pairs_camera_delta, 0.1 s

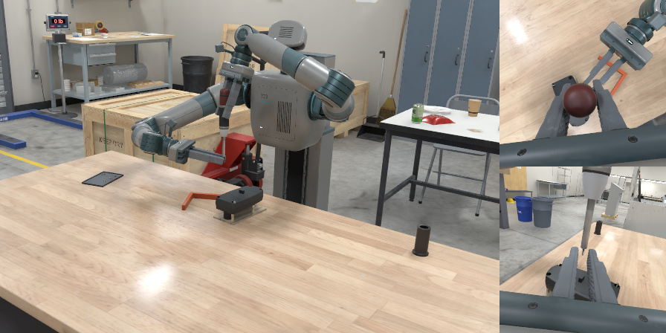R -99 -24 1815, 95 23 -20, -26 29 -92, 15. L -89 -175 1760, -32 94 10, -56 -28 78, 33. Camera 730, 3 -95 -31

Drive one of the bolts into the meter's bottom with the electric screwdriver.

R: position x=+1 y=+1 z=+1 rotation rx=+0.0 ry=+0.1 rz=+0.0 grip=+1 | L: position x=+0 y=-2 z=+0 rotation rx=+0.1 ry=+0.0 rz=+0.0 grip=-18
